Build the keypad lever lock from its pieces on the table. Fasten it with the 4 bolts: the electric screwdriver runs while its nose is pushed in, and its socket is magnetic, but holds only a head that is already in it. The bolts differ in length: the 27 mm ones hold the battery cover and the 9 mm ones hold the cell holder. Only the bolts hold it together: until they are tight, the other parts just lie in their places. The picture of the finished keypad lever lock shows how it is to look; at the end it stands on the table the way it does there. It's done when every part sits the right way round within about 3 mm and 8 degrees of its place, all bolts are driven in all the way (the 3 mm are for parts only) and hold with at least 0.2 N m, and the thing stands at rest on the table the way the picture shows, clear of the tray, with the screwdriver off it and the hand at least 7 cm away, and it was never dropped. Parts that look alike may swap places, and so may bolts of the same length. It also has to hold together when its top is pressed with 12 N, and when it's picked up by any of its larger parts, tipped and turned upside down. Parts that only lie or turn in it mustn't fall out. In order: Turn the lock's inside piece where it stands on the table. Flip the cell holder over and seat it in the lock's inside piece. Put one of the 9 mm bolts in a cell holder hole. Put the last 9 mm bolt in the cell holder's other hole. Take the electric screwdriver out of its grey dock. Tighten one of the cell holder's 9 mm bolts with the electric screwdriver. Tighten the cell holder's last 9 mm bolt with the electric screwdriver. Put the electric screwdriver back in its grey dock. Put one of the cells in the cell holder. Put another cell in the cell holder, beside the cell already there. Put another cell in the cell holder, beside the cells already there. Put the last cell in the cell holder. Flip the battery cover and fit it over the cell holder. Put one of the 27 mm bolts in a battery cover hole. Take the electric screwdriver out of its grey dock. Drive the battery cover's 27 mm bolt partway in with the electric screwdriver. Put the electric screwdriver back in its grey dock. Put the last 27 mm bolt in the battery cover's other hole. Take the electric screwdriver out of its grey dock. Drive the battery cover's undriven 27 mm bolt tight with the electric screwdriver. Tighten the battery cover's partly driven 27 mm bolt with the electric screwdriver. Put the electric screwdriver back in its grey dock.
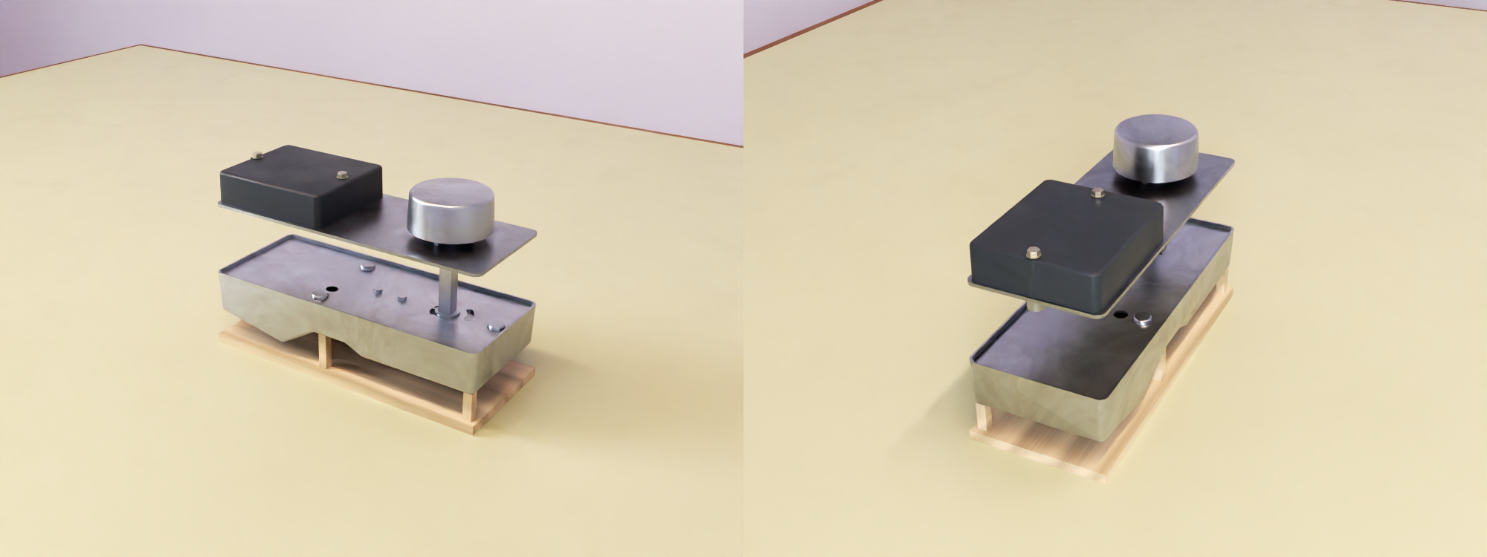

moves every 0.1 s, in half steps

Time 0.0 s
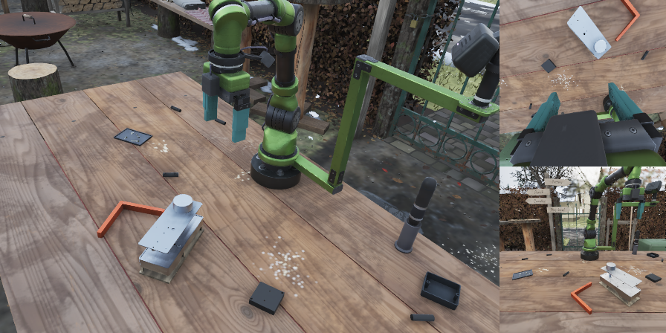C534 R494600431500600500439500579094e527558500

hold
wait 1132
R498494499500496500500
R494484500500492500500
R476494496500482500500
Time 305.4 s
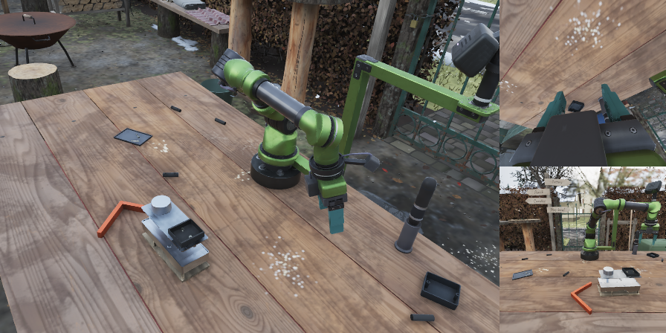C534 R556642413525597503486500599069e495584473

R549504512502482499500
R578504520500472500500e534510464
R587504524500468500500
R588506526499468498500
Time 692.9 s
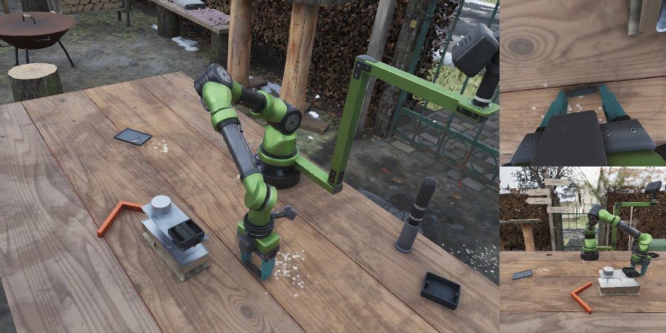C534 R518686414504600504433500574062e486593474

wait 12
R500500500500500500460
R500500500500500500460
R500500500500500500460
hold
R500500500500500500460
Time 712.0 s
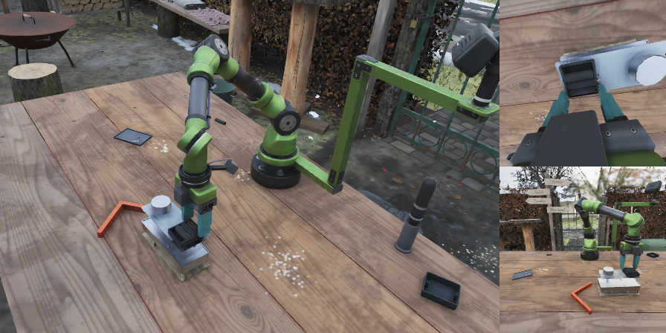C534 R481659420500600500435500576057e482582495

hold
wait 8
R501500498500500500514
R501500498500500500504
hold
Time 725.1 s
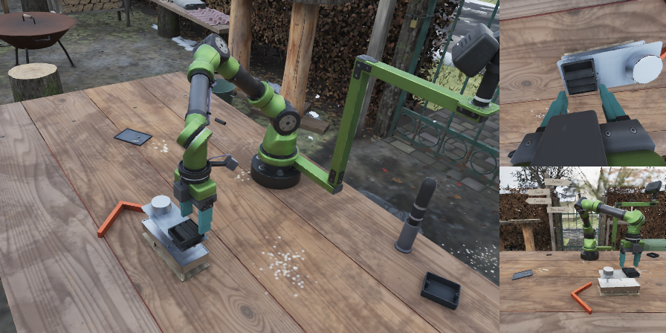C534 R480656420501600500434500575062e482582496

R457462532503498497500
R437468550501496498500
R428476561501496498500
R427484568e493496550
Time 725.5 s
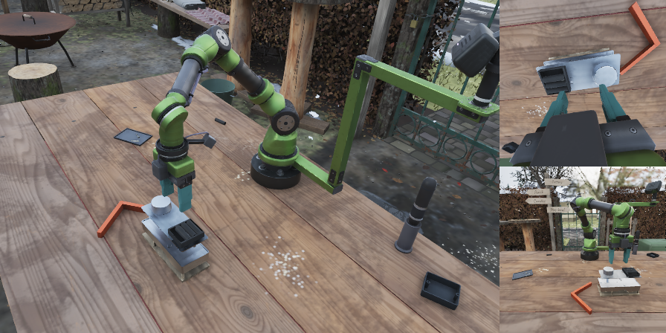C534 R466649432503600501433501574062e482579504

R429488573504498499500
R434490576
R437492580502498499500e499496550
R439496581501496498500
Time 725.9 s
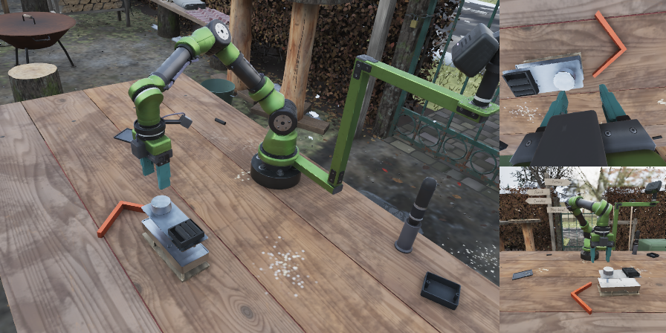C534 R452647449504600503431501573062e482578515

R444496584
R450496588504498499500
R454498591504498499500
R459500594
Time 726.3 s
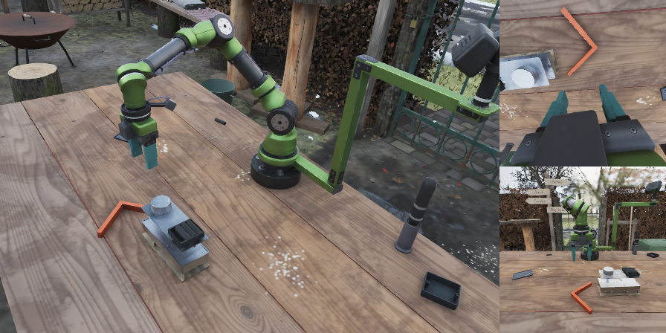C534 R441647468505600504430501571062e484576525

R464500595501498498500e532478525
R468502596503498497500e539468508
R473502597502498499500e540470502
R477504599502498499500e538474502
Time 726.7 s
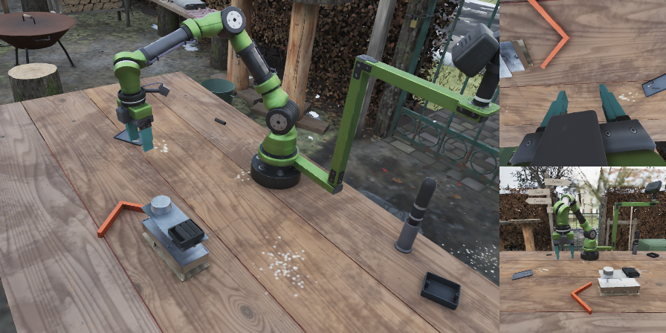C534 R434647489506600505429501570062e491571529

R484504602502498499500e535478499
R489504603504498499500e531480498
R493502602504498499500e526484495
R498504600501498498500e523486494
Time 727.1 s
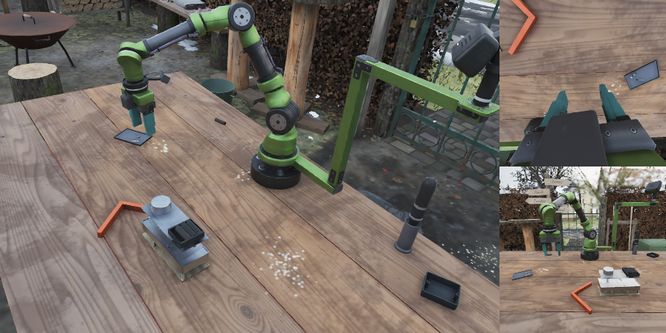C534 R432648512507600507428500569062e498567529

R505506600501498498500e521488492
R511508601502498499500e519490493
R515510602502496499500e515492496
R521510600e511494495
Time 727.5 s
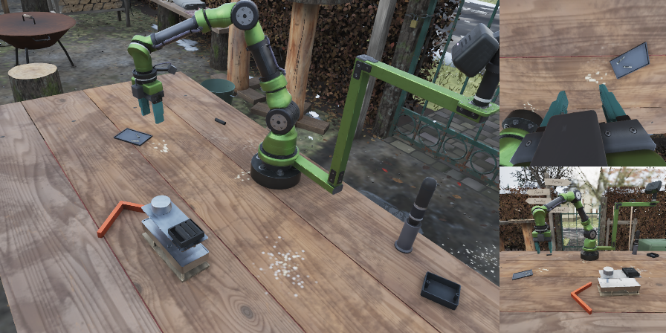C534 R434650531507599507426501568062e502564528

R526512596503498497500e509496495
R530512595e507496496
R536512594504498499500e505498496
R541514590e503498495
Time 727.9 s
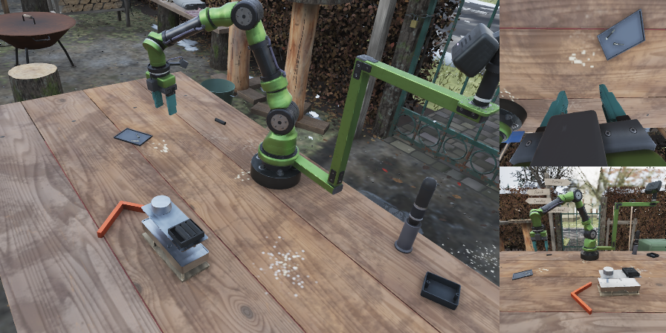C534 R440652552508599509425500567062e504563527

R545516587501498498500e501500498
R550516586501498498500
R556518582504498499500e505500509
R561522581504498499500e502500506
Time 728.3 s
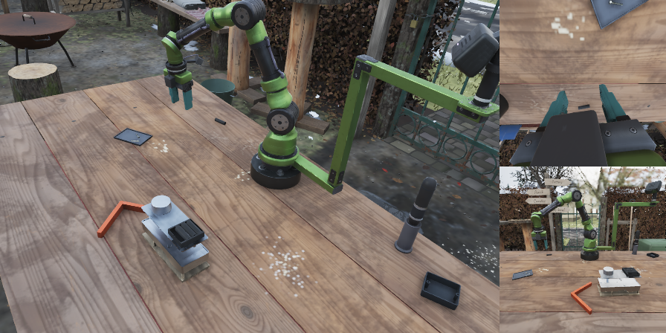C534 R453657573509599511424500565062e505563528

R564524576501496498500e498502507
R570526572501498498500e494504508
R571528570504498499500e489506507
R572532565504496499500e488508509
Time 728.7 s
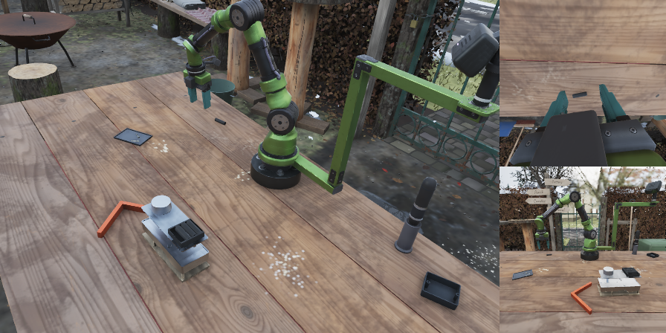C534 R468663589510599512423500564062e503564530

R574538559503496497500e481512514
R570546549e473518514
R561552539503498497500e467522515
R545552527e464524514
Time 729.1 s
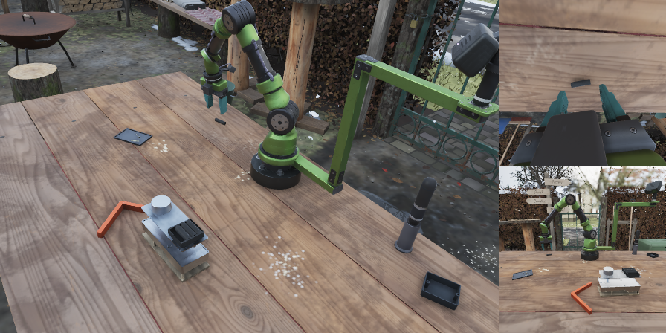C534 R481672598511598514422500562062e498568533

R525542514502498499500
R507528504502498499500
R500512500
hold
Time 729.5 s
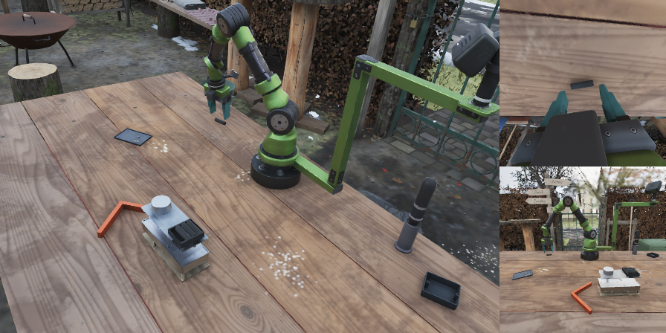C534 R484678600511598515421500561062e494571535

hold
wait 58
R500502500
R499514498503500497500
R501528496509500494500e468518488
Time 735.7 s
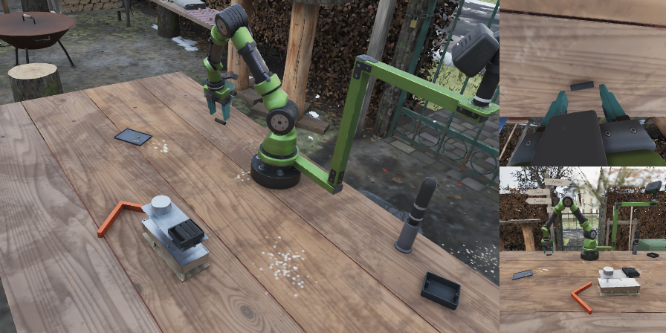C534 R484680600512598516421500561062e493571535

R501532496509500494500
R499530498505500496500
R500518500
R500506500
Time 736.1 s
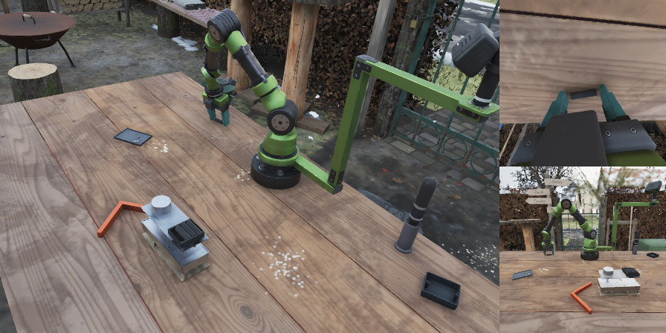C534 R484686600515597520421500561062e488575534

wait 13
R500500500500500500460
R500500500500500500460
R500500500500500500460
hold
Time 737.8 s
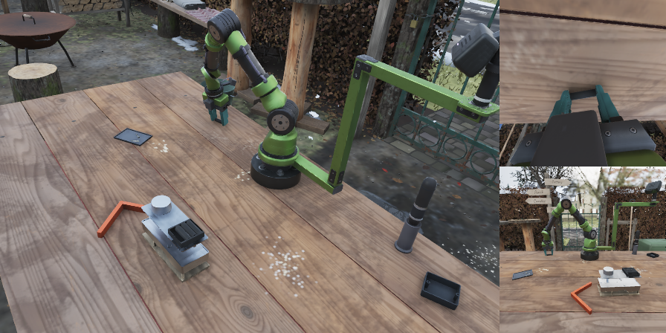C534 R484686600515597520421500561049e488575534

R500500500500500500460
R500500500500500500490
R500500500500500500490
R500500500500500500490
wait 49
R499486498
R499468496
R490446486498502501500
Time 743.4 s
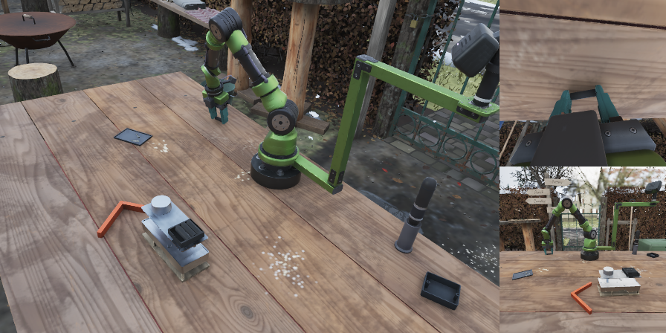C534 R484682599515597520421499561048e490573533

R480430472
R471428454496504501500
R462434438497504503500
R458444429497504503500
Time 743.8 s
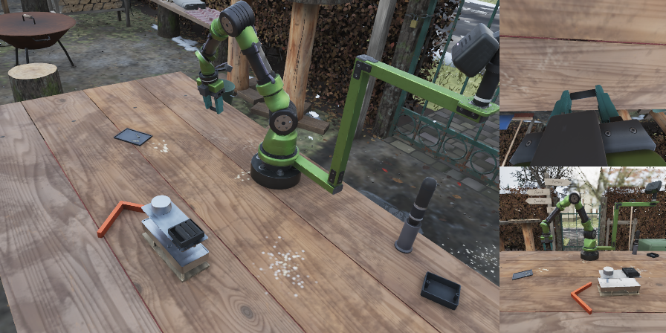C534 R478667590514597518422499563048e498566523

R457456425496504501500
R457462420496502501500
R456466415497502503500
R459470412497504503500e533488470
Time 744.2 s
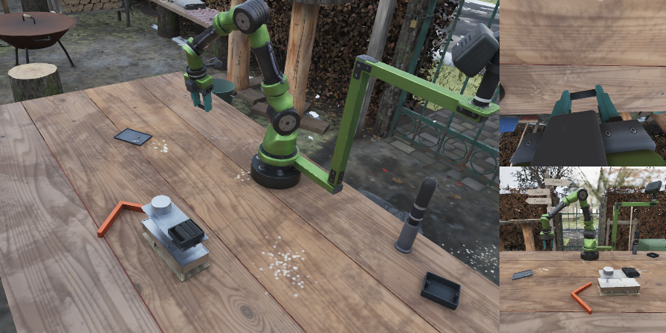C534 R468658572513598516424499565048e507561515

R463474411496504501500
R464476408496502501500
R466478408497502503500
R468480407497502503500
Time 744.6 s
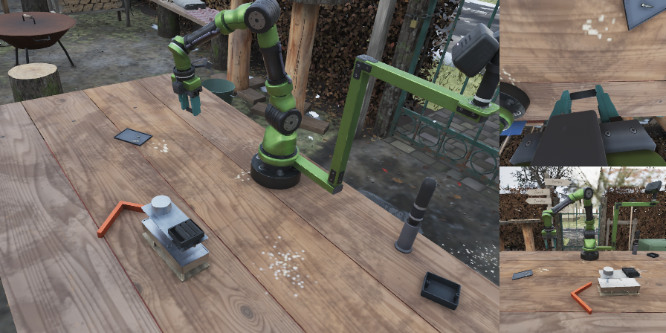C534 R461653552512598514425499566048e514559511

R470482407496502501500
R474486404496502501500
R477488402497502503500
R482488403497502503500
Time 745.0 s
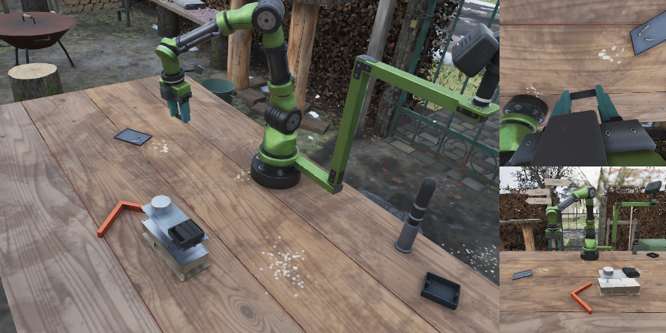C534 R455649534511599512426500567048e517559508

R484490405496502501500
R486490404496502501500
R488490402497502503500
R492490401497502503500
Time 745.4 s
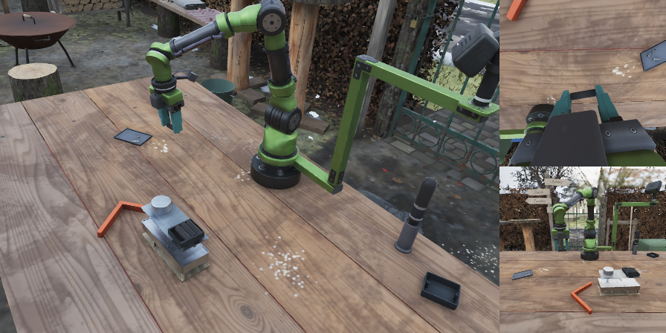C534 R452647510509599509427500569048e518559504

R495492398
R497494397499502502500
R500496401497504503500e500508463
R504496401
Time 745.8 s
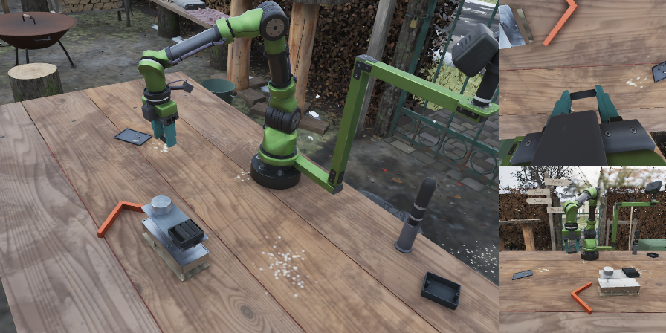C534 R451645487508599508429500570048e518560498

R506496399496502501500
R509496398497502503500
R512496399497502503500
R515498403
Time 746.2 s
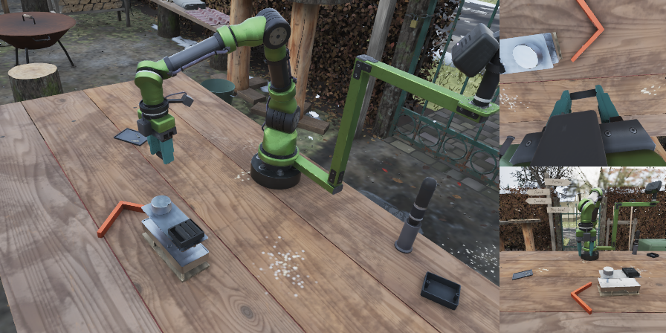C534 R453644465506600506430500571048e518563490

R519500404497502503500
R523502402497504503500
R524504404
R526506406497502503500
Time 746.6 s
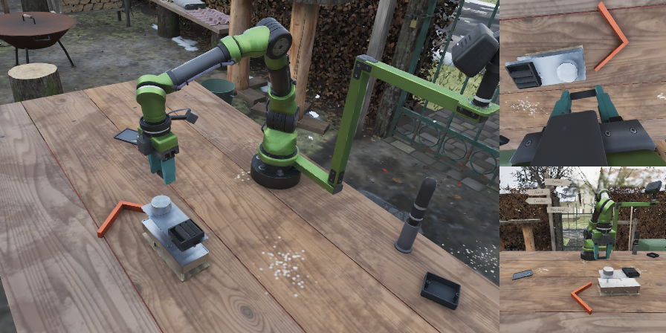C534 R458645444505600505431500573048e519567482

R530506407497502503500
R533508408497502503500
R535514408497504503500e513528455
R536520413495504504500
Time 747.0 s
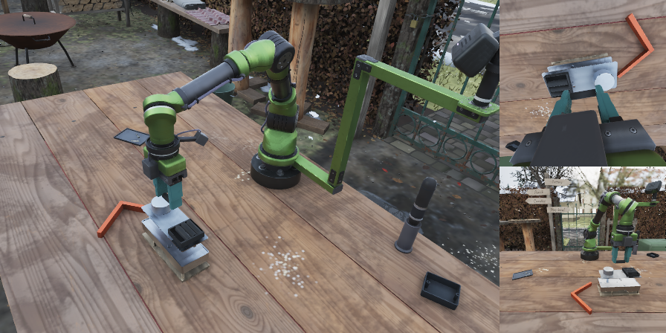C534 R465647424503600503433500574048e520572472

R534526426495504504500
R524528450
R513526474499502502500
R505516488
